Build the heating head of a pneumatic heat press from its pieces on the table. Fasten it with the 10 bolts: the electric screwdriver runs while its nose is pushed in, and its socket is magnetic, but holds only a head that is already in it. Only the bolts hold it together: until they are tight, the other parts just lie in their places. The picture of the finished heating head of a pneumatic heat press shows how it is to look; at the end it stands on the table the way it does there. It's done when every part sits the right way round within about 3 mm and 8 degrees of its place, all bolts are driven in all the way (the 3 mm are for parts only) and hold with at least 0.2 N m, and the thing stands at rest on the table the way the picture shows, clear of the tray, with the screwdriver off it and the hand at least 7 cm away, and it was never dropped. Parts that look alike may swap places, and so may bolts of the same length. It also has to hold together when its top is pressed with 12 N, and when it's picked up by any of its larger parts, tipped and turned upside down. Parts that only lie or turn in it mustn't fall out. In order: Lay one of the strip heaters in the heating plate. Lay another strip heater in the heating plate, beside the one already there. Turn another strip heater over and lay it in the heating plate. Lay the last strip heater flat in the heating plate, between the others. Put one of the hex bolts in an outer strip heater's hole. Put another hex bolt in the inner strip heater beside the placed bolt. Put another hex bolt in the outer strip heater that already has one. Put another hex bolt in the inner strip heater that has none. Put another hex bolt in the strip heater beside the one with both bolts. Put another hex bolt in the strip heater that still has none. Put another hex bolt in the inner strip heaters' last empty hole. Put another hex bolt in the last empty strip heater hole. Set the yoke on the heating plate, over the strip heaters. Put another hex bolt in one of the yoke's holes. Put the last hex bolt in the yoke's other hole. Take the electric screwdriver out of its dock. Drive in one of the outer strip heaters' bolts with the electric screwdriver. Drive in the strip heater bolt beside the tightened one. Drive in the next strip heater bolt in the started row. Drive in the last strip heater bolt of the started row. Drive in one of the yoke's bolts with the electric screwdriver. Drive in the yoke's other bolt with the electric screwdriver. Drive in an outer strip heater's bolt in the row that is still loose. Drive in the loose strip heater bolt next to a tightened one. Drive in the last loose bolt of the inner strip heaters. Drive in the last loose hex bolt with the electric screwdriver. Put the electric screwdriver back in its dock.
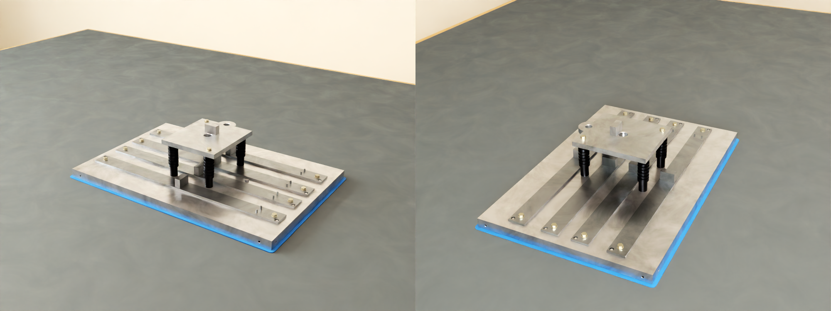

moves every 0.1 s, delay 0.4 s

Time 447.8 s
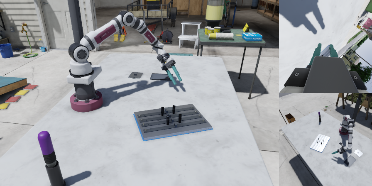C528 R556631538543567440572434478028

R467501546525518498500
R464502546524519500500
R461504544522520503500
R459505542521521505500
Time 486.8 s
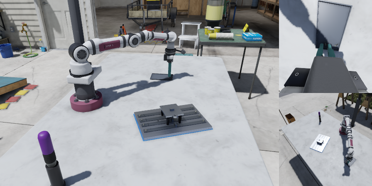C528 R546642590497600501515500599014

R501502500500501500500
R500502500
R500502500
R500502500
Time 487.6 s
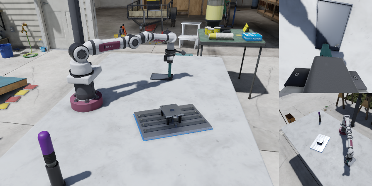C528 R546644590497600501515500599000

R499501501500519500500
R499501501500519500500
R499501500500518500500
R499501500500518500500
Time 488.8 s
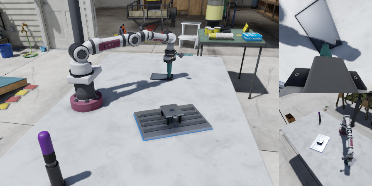C528 R547644591498600503568500573000

R499501501500518500500
R499501501500519500500
R499501500500519500500
R499501500500518500500
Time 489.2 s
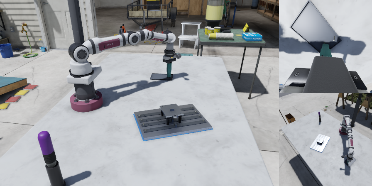C528 R547644591499600503587499549000

R499501501500518501500
R499500501500513501500
R500498500500505500514
R501496499502495500500
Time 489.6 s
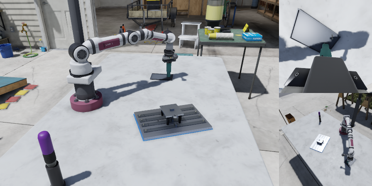C528 R548644591500600503597499524000

R501495499504487501500
R501496498505483501500
R501498498506482501500
R501497498506482501500
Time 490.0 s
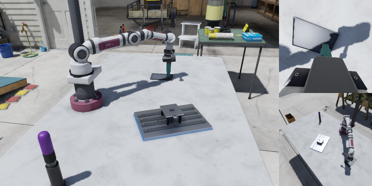C528 R548644591500600503600500506002

R501497498505482502500
R501498498503488501500
R500500499502495500500
hold
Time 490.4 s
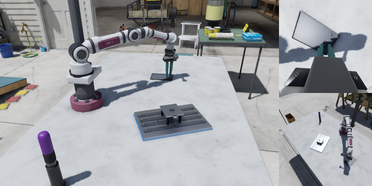C528 R548642591497599510596500527014

hold
hold
hold
hold
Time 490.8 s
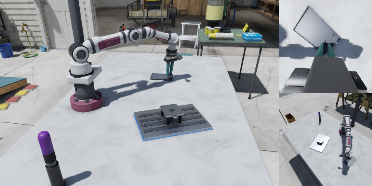C528 R548642590494599514590499544014

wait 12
R500500500500500500503
R500502500500497500500
R500506501500494500500
R499507501500495500495
R499506501
R500504501
R500504500
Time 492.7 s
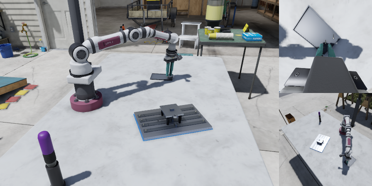C528 R547642590494599514589499545017

R499504500
hold
R500502500
R501502499500500500488
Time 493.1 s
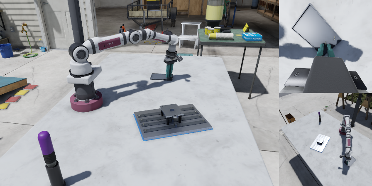C528 R547644591493599514587499549012

hold
hold
hold
hold
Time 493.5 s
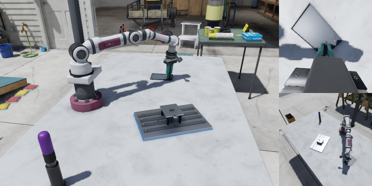C528 R547645591493599514587499549012

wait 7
R500500500
R500496499
R502491496499500499500
R506487488497502498500
R510484478494504496500
R513483465491505494500
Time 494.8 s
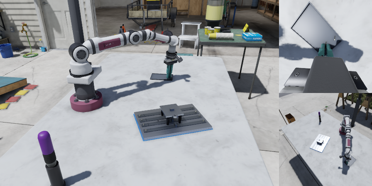C528 R547645591493599514587499549006

R516483455489506493500
R519485447487508492500
R519486444485509492500
R517487442484509492500
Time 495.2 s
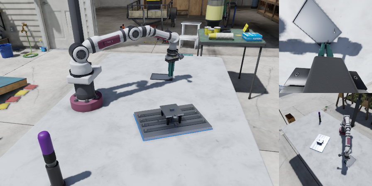C528 R550640584498600509589498546006

R513487442483509492500
R510488440483509493500
R507488439482509494500
R504489438482509495500
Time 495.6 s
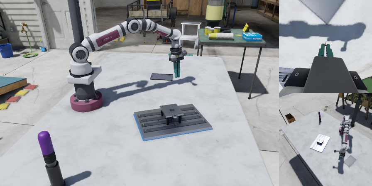C528 R558634563509599491593495536006

R501489438481510496500
R497490438481510497500
R494491437481510498500
R491491438481510499500
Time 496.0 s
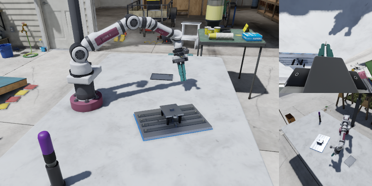C528 R563630538516593467596492526006

R489492438480511499500
R486493439480511500500
R483494440480511502500
R480494441480511503500
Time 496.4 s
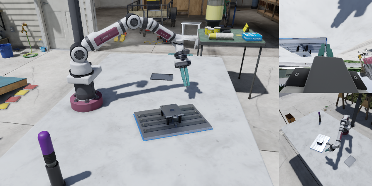C528 R563627515515583446599493515006

R478495442480511503500
R477496445481511504500
R477499451482511505500
R479502459484509505500
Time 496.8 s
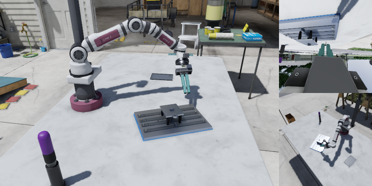C528 R557624486503563422600496500006

R484505470488507503500
R489507482493505502500
R494508491496502501500
R498507497
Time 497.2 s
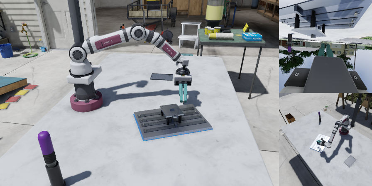C528 R549624466489544411599499487006

R500505500
hold
hold
hold
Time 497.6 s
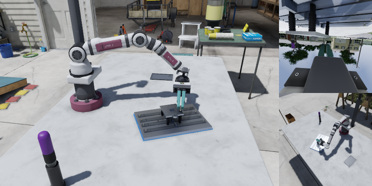C528 R544627456481532407598500480006

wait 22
R500500500500500501500
R501502499500500502500
R501503499501500503500
R501503500
R501503501
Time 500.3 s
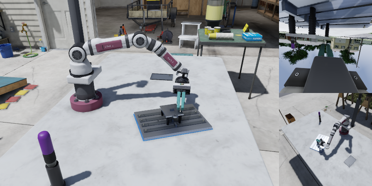C528 R545628456481532407598500480006

hold
R500502500
hold
R500501500
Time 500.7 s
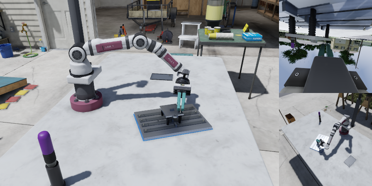C528 R545629456480532407598503480006

hold
hold
R499501500
R499501499
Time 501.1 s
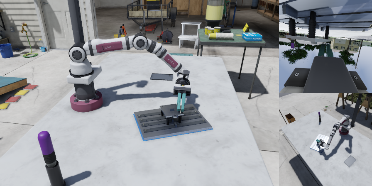C528 R545629456480532407598503480006

hold
hold
R500500500
hold
R501501501
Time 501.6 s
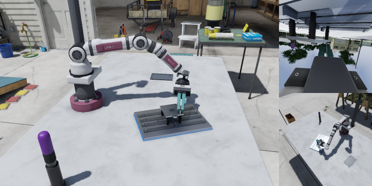C528 R545630456481532407598503481006

R501501500
hold
R500500499
hold
R500501500
hold
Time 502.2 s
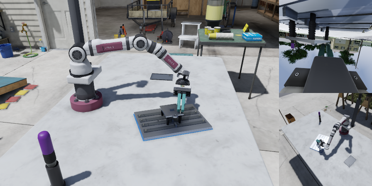C528 R545630456480532407598503480006

R500501500
hold
hold
hold
hold
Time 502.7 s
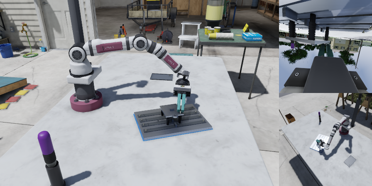C528 R545630456480532407598503480006

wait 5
R500501500
hold
R500502500500500500514
R500501500500500500508
hold
hold
hold
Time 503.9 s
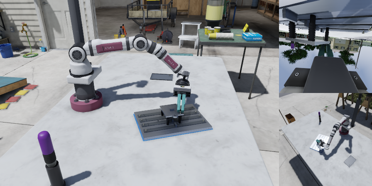C528 R545631456480532407598503480006

hold
hold
hold
hold
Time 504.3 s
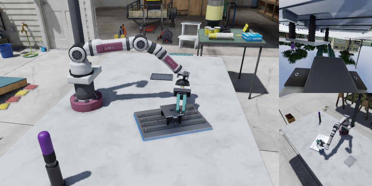C528 R545631456480532407598503480014

hold
hold
hold
hold
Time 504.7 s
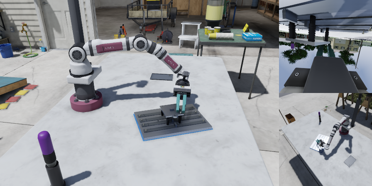C528 R545631456480532407598503480014

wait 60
R500497500
R502493503500499499500
R506489509502498498500
R511489518505496498500
R517490529509493497500
R522492538511491496500
R524495545513490495500
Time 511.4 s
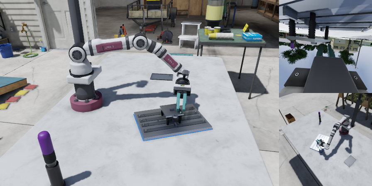C528 R545629457482532407598502481014

R523499550515489495500
R522501553516489495500
R521501555516489496500
R519502556516489497500
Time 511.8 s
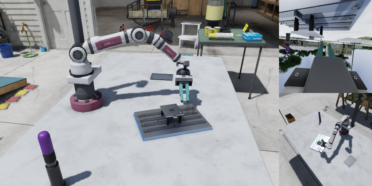C528 R553625471493545411600499492014

R516503557516489498500
R513504558516490499500
R511505559516490499500
R509506559516490500500
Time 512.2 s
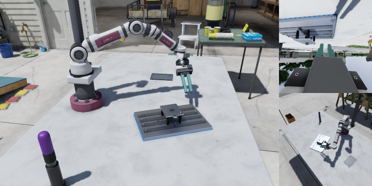C528 R561624494510563423600494507014

R506508559516490501500
R503508560516490502500
R500509560516490502500
R498509560516490503500
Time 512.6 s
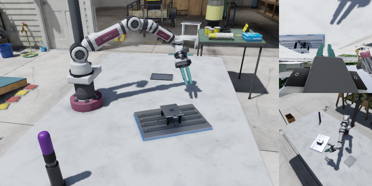C528 R565625519521578440597489520014

R495510560515490504500
R493510559515491505500
R491509557515491505500
R488510557514491505500
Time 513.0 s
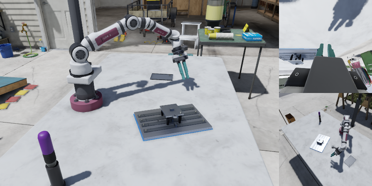C528 R565628544525589461594487531014

R486510557514491506500
R483511556514491507500
R481511553513491507500
R483512545511493506500
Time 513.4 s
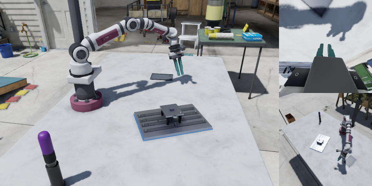C528 R561631568522596483591486540014

R486514536508494505500
R491515524506496504500
R496514514
R499510506502499501500
